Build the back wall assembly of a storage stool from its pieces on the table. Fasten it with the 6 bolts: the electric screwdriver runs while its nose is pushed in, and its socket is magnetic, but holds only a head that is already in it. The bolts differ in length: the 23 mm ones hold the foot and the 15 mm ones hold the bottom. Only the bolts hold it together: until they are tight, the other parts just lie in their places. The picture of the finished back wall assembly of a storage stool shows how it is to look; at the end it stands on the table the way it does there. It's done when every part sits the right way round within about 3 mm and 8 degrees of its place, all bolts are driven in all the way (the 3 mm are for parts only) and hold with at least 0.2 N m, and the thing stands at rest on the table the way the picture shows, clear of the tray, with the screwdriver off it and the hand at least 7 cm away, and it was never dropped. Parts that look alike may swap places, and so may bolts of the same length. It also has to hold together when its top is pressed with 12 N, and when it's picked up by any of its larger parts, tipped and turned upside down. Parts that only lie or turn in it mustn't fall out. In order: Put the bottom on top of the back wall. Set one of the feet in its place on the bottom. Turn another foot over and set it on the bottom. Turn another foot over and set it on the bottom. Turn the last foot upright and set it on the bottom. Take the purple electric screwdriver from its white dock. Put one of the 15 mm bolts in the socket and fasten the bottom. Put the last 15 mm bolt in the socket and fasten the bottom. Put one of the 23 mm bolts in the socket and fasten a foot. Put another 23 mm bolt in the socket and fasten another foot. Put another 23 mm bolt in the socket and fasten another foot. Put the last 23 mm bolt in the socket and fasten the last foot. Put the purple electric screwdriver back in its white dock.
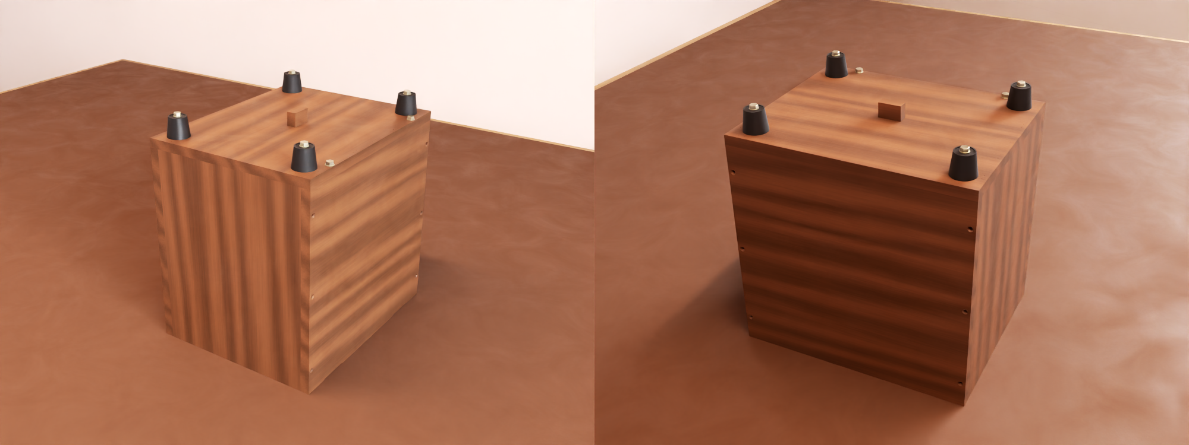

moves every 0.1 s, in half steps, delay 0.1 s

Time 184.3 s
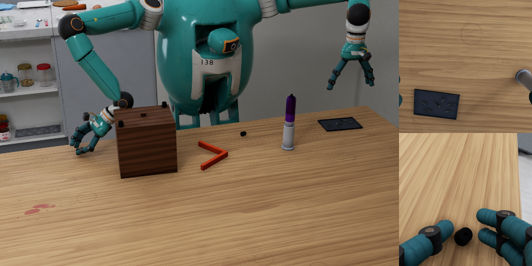C527 R388711653433573485451472583023t500479645i512519646m488520647e387606679 L625655658501600500404501474126t500575645i512426647m488426647e638591731

R496492499510500455500
R496492497511500453500
R496492499513500453500
R496492499510500455500
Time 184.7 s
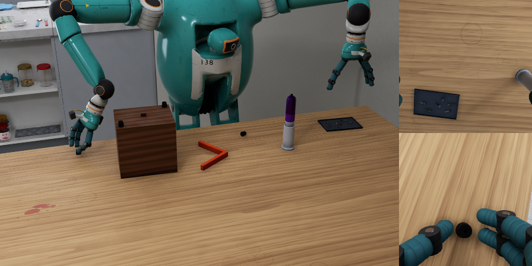C527 R388710653457590491444482581023t500479645i512519646m488520647e381598690 L625655658501600500404501474126t500575645i512426647m488426647e638591731

R496492497510500455500
R496492497510500457500
R496494497507500467500
R498498500505500478500
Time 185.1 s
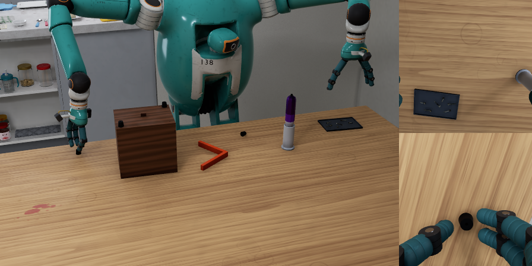C527 R388709653489599498441495580023t500479645i512519646m488520647e377594699 L625655658501600500404501474126t500575645i512426647m488426647e638591731

hold
R502500500501498496500
hold
R500500502500500500500
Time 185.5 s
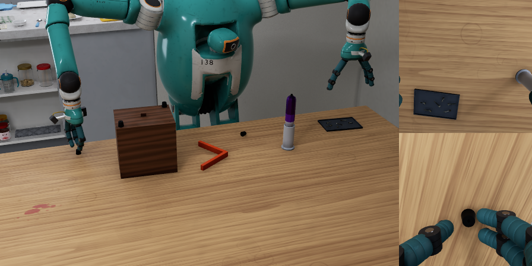C527 R388708652500600500440500580023t500479645i512519646m488520647e377593700 L625655658501600500404501474126t500575645i512426647m488426647e638591731

hold
hold
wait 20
R500504502
R499512504
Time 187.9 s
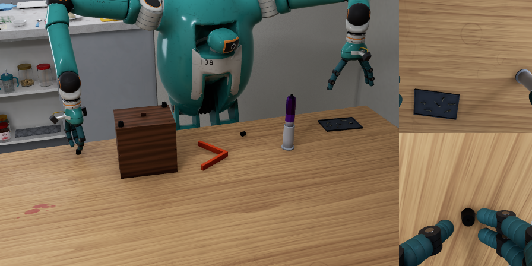C527 R388708653500600500440500580023t500479645i512519646m488520647e377593700 L625655658501600500404501474126t500575645i512426647m488426647e638591731

R499518504
R502522502t500502500i500499500m500497499
R500520500t500505500i500496500m500494499
R500512500
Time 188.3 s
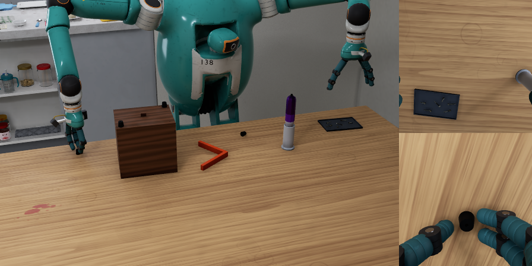C527 R388713653500600500440500580022t500480645i512519646m488519647e377595698 L625655658501600500404501474126t500575645i512426647m488426647e638591731

R500506500t500505500i500496500m500495500
R500502500t500505500i500495500m500496500
Rt500505500m500496500
Rt500505500i500495500m500495500
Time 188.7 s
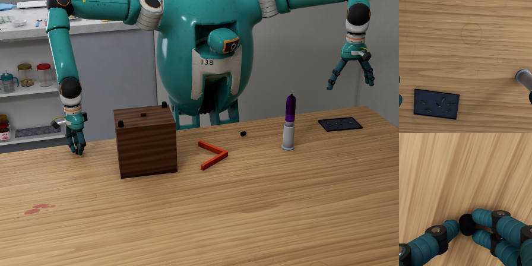C527 R388714653500600500440500580010t500486645i512514646m488513646e378596697 L625655658501600500404501474126t500575645i512426647m488426647e638591731

Rt500500499i500495500m500495500
Rt500502499i500498499m500499499
Rt500506497i500497498m500497498
Rm500499499
Rm500498499
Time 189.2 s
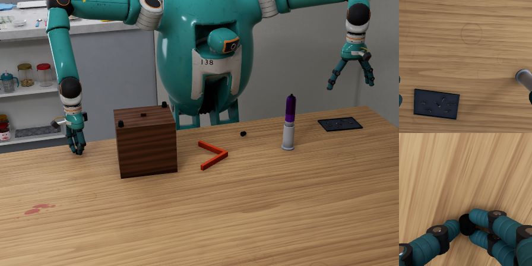C527 R388714653500600500440500580007t500487645i512512647m488511646e378596697 L625655658501600500404501474126t500575645i512426647m488426647e638591731

Rt500505499m500497499
Ri500496499
Rt500504499
hold
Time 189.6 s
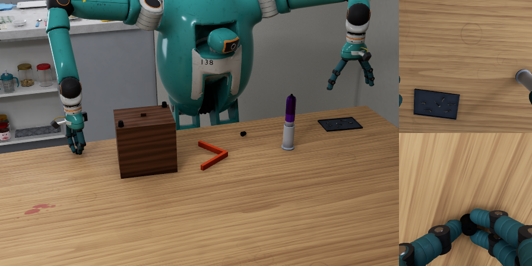C527 R388714653500600500440500580006t500489645i512513646m488512646e378596697 L625655658501600500404501474126t500575645i512426647m488426647e638591731

hold
hold
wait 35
R500496500
R500492500
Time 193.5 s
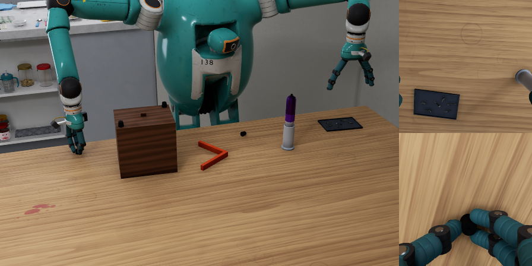C527 R388714653500600500440500580006t500488646i512513647m488512646e378596697 L625655658501600500404501474126t500575645i512426647m488426647e638591731

R502480500
R504468499
R506448499m500496499
R510430497
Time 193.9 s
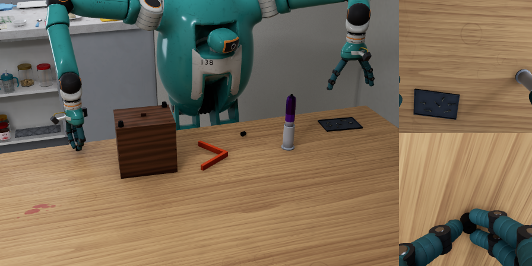C527 R389706653500600500440500580005t500489645i512512646m488511646e376592702 L625655658501600500404501474126t500575645i512426647m488426647e638591731

R519416495
R527406494
R539406493
R550410491e494496525
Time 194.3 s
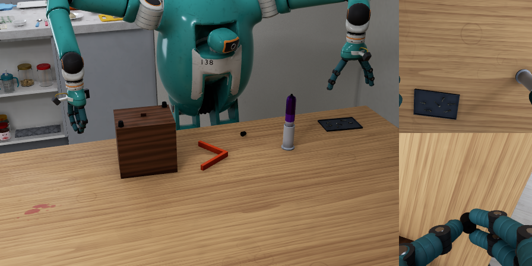C527 R394689652500600499440500580005t500489645i512512646m488511646e375588709 L625655658501600500404501474126t500575645i512426647m488426647e638591731

R559416484
R568418479
R575430482
R579438481
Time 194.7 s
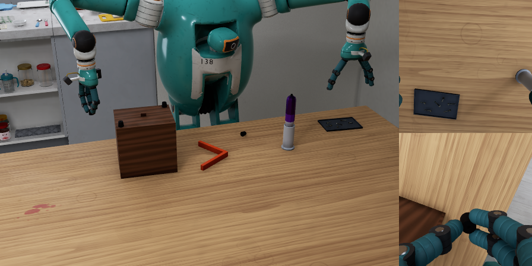C527 R407671649500600500440500580005t500489645i512512646m488511646e375587712 L625655658501600500404501474126t500575645i512426647m488426647e637591731

R579454481
R577468480
R565488483
R548506487
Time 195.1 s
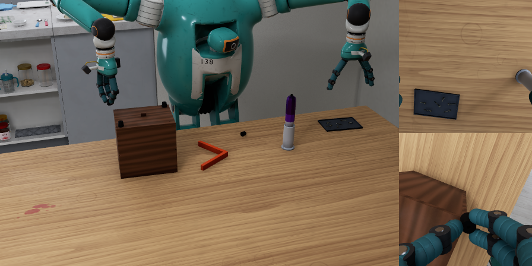C527 R425661644500600500440500580005t500489645i512512646m488511646e378586702 L625655658501600500404501474126t500575645i512426647m488426647e637591731

R529516492
R514520498
R504518501
R498512498
